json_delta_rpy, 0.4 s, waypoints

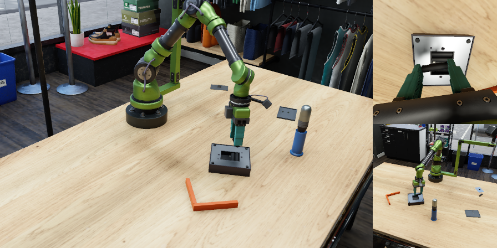R 428 -23 89, 6 -6 -100, 68 -73 8, 48. Camera 931 -1024 732, -51 72 -48, 80 60 5

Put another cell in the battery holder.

{"arm": {"position": {"x": -8.0, "y": -28.8, "z": -15.4}, "rotation": {"roll": 0.8, "pitch": -1.1, "yaw": -12.2}, "grip": 0.40}}
